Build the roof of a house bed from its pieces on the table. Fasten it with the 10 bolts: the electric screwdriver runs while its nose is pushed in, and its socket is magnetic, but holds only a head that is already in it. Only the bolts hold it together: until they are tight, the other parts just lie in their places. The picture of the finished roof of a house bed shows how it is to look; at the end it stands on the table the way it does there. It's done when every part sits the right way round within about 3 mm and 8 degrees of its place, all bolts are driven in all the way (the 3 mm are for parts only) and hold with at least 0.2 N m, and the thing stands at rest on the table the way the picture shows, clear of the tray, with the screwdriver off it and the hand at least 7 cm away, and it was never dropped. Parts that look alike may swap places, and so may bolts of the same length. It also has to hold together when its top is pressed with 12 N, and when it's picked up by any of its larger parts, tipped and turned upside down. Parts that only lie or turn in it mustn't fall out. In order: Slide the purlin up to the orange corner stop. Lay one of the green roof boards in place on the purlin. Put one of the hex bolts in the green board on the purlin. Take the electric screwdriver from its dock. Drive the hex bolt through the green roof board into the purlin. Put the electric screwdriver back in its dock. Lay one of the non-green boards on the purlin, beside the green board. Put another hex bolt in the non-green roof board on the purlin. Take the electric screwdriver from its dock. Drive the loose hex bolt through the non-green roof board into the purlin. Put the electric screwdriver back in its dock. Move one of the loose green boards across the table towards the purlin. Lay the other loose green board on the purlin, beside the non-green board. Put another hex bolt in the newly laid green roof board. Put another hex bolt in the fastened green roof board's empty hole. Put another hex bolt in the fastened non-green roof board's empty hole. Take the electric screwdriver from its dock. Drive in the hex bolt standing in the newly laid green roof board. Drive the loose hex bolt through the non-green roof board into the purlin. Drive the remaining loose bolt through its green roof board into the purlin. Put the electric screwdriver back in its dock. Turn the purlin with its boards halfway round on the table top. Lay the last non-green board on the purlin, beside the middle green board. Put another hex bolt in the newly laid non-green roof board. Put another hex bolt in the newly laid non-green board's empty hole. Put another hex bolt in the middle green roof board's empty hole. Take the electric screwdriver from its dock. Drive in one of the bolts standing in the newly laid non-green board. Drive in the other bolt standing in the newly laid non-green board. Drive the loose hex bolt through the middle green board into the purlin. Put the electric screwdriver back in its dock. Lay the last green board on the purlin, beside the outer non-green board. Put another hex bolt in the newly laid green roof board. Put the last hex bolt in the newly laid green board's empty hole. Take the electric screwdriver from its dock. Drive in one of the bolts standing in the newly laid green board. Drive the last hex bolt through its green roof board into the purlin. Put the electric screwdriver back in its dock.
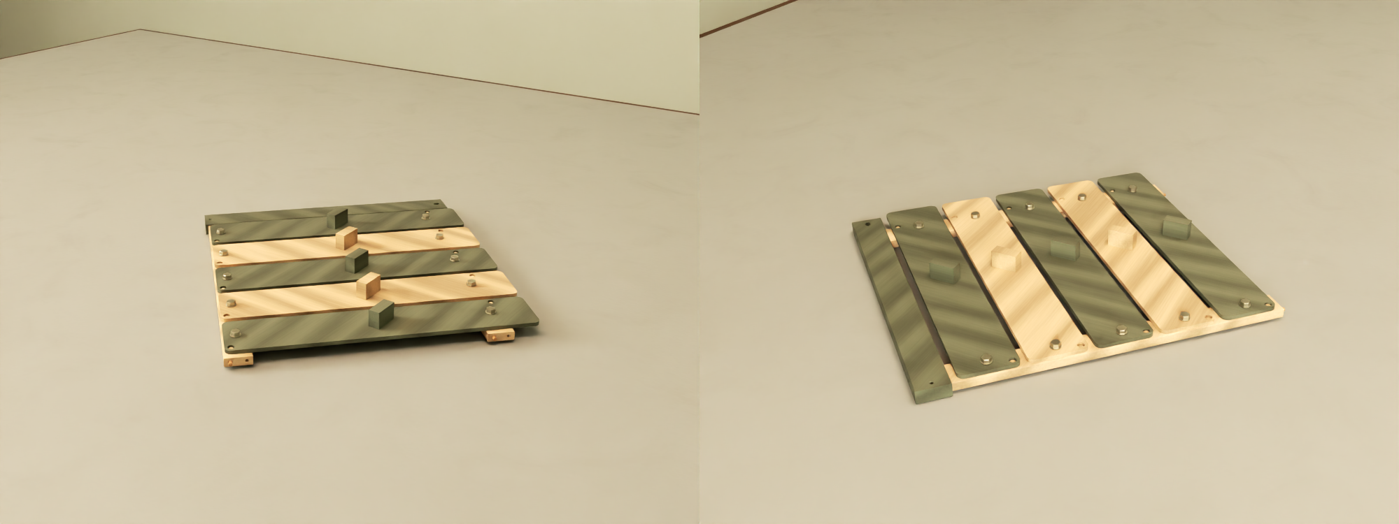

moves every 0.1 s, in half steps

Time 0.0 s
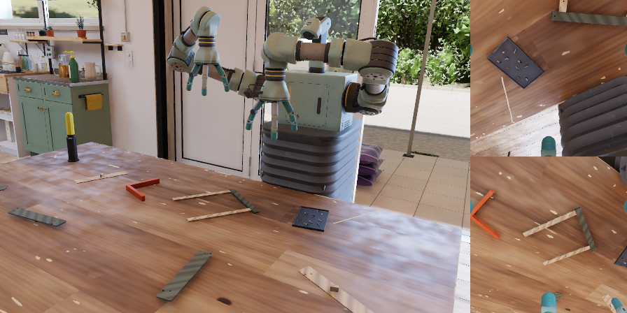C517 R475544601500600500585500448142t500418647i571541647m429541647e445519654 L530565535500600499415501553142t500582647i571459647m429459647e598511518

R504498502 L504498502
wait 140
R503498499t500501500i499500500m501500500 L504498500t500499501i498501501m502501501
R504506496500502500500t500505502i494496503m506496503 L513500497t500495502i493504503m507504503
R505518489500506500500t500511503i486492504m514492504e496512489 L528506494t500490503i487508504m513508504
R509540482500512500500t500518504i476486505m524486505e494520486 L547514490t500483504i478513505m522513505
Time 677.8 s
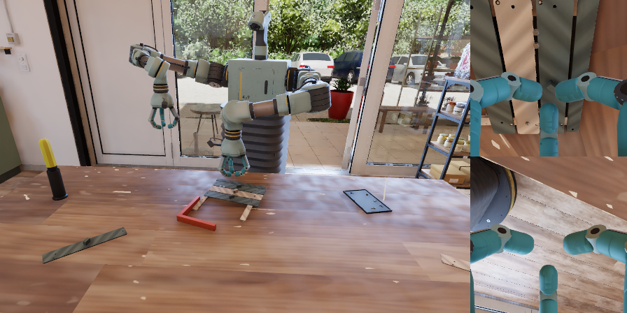C523 R423581521501600500402501519031t500476633i521512633m480511633e390513582 L502612474500600499482501598015t500515632i513492633m486492633e568538473

R414466488501536502500 L599456507
R416466487501538502500t500495500i504503500m496503500 L604458507501500502500
R415466485499538503500t500496500i503502500m496502500 L608460509
R414466484499538503500t500495500i504502500m496502500 L609462508
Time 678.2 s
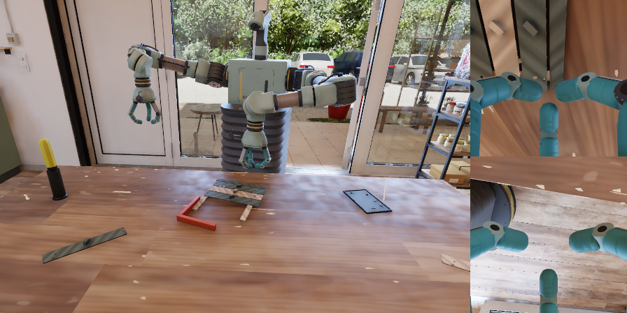C523 R407576518500600500409500543042t500471633i525515633m475514633e389513587 L521605475499600499482500598015t500515632i513492633m486492633e587532472

R411464486499538503500t500496501i504502501m496502501 L609462511
R412464487500538500500i504502502m496502502 L608462509
R413464489500538500500t500496504i504503504m496503504 L606460510
R414464488500538500500t500496505i506503507m494504507 L604460511
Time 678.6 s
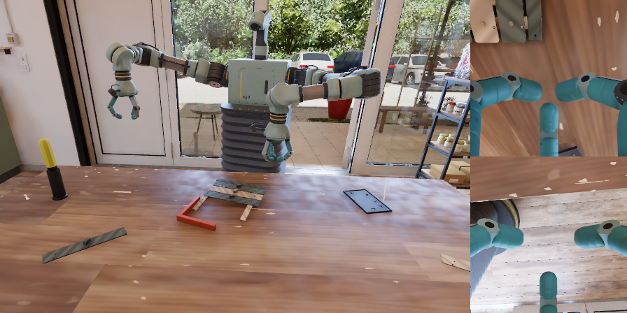C523 R389570516501600500423501564053t500466636i530517636m470517636e389512587 L541598477499600499482500598015t500515632i513492633m486492633e608527476

R414466488499538503500t500494507 L605460509
R416466487499536503500t500495505i504502505m496502505 L607460507
R416468487501536502500t500496504i503502504m497501504 L608458506
R422468488501534502500i503502504m497501504 L604460507
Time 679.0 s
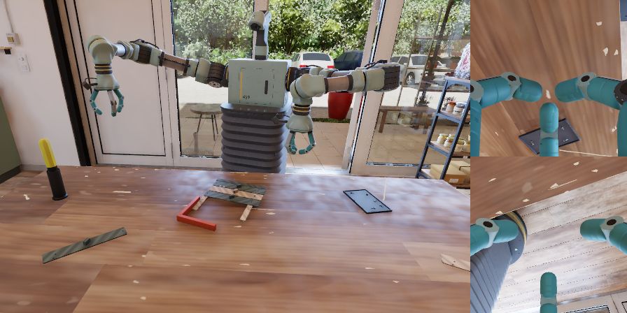C523 R373564513501600500441500580066t500460643i536521643m464520643e390509583 L561590478499600499482500598015t500515632i513492633m486492633e628523486

R433472487501530502500t500498503i502502504m498501504 L594466506
R450476490499522503500t500496504i502501503m498501503 L577474506
R467484494499514503500t500497503 L554480505
R479488497499508503500i500500501 L534488504
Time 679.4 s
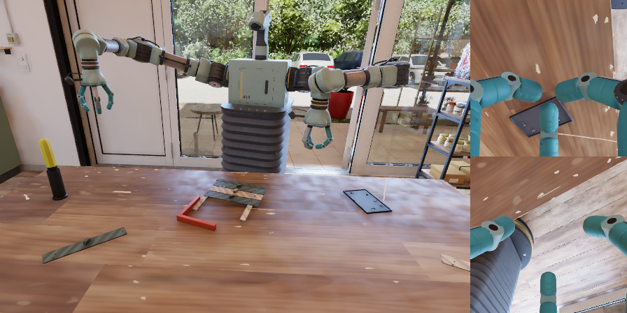C523 R364560511500600500452500588072t500456646i539522646m462522646e392507576 L574586479499600500482500598015t500515632i513492633m486492633e641521496

L517492503
R498496501500502500500
hold
hold
hold
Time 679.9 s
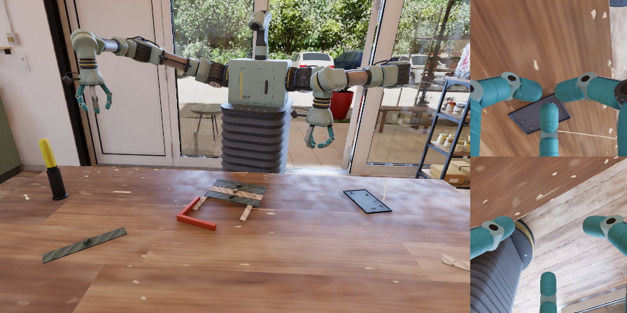C523 R363560511500600500453500588072t500456647i538522647m461522646e393507575 L575585479499600500482500598015t500515632i513492633m486492633e643521498

hold
hold
B501498502
B506491508
B514480518
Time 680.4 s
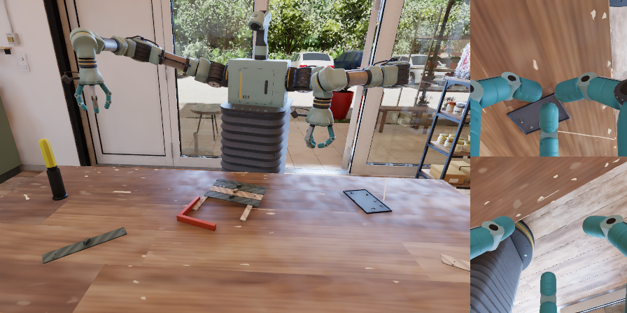C523 R362559508500600500452500588072t500456647i538522647m461522646e391507573 L575585479499600499481500598015t500515632i513492633m486492633e642521498

B522468529
B529459537
B533453543
B535450545
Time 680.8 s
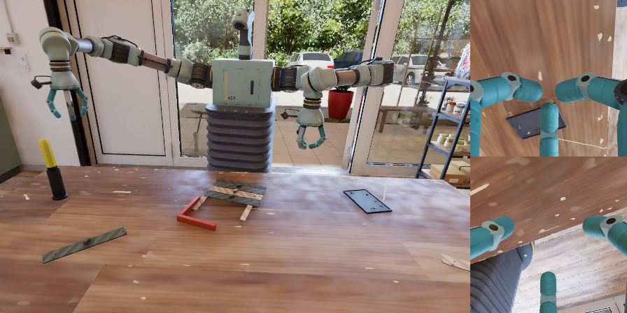C523 R350560481500600501442500582072t500456647i538522647m461522646e375507552 L565586477500600500470500595015t500515632i513492633m486492633e632521503

B534451545
B531456541
L508500504498500501500 B526464534
L508500504 B519473525
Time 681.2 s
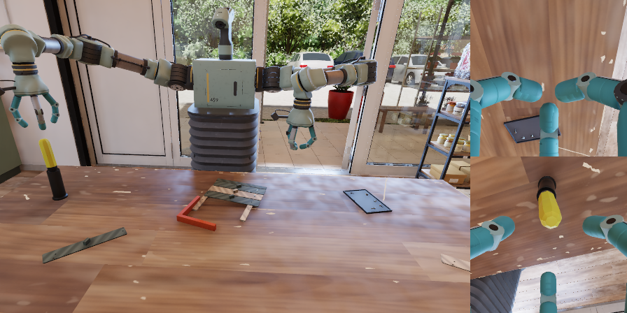C523 R343560454500600501433500575072t500456647i538522647m462522646e359507527 L557586474500600499459501591015t500515632i513492633m486492633e620521509

B511484515
hold
hold
hold
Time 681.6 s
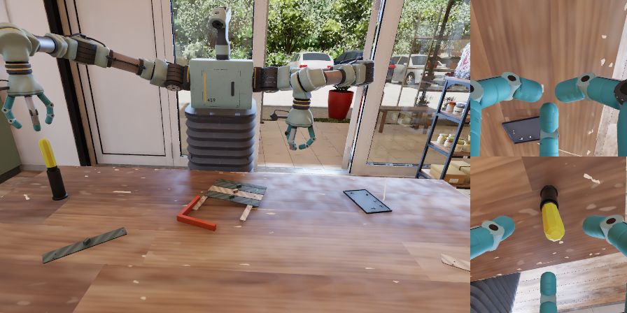C523 R343559451500600500432500573072t500456647i538522647m462522646e355507521 L557586475499600499458501591015t500515632i513492633m486492633e618522511

hold
R496504498
hold
hold
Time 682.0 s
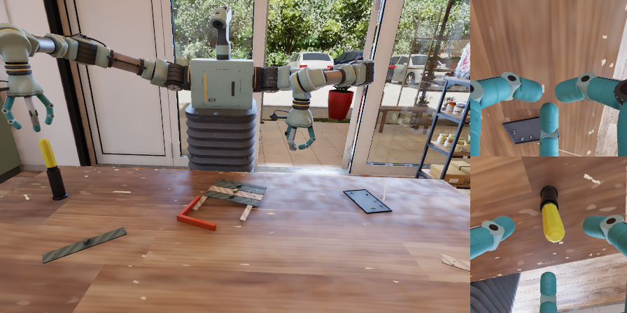C523 R343560451500600500432500573072t500456647i538522647m462522646e356507520 L557586474499600499458501591015t500515632i513492633m486492633e617521510

hold
hold
hold
hold
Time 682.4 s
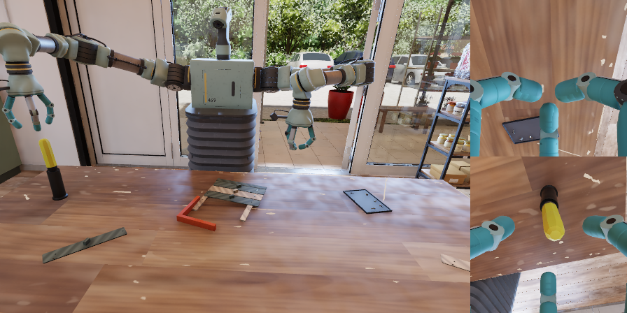C523 R343560451500600500432500574072t500456647i538522647m462522646e356507521 L557586474499600499458501591015t500515632i513492633m486492633e618521510

hold
hold
hold
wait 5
R501500504t500501500i499499500m502500500
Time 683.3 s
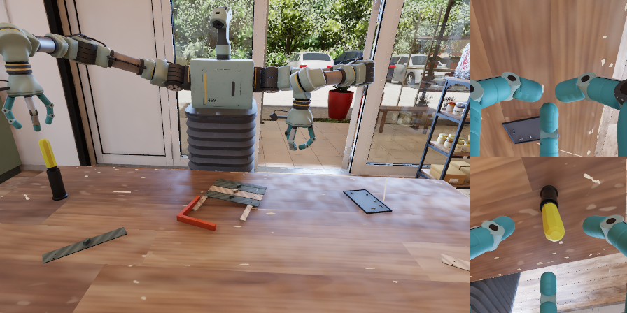C523 R343560451500600500432500573072t500456647i538522647m462522646e356507521 L557586474499600499458501591015t500515632i513492633m486492633e618521510

R500508510499500498500t500505499i494496499m507497499
R500522517498500497500t500510498i488493497m512493497
R496542527497500495500t500516496i480489494m519488494
R496560529494500495500t500513496i484491494m516490494
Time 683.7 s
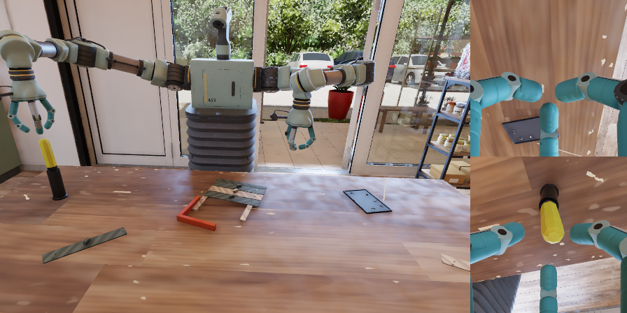C523 R343566454502600499432502573040t500469644i523513643m476513642e353510524 L557586474499600499458501591015t500515632i513492633m486492633e618521510

R496576527494500495500t500512495i485491493m515491493
R498582518497500495500t500508495i490494493m510494493
R501582509t500491498i508505492m492505493
R504580502t500487498i519511501m481512501
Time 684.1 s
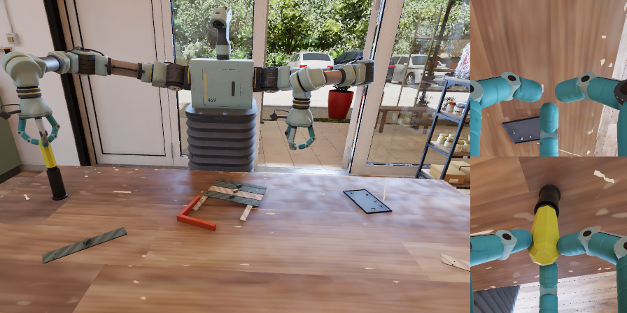C523 R342581457505600497432505573031t500471639i518511634m482510634e349518529 L557586475499600499458501591015t500515632i513492633m486492633e617521510

R506584501t500485500i521512503m478513503
R504564499t500493499i512507504m488507504
R504544502t500498500i503502501m497502501
R505528504
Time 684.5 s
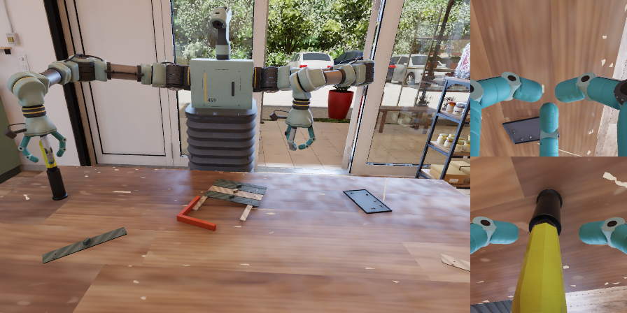C523 R343593456505600497432505573061t500462639i533519638m466520638e348524528 L557586474499600499458501591015t500515632i513492633m486492633e617521510

R504512502t500500501m502499500
R504504502t500501500
hold
R501498502
R501498502
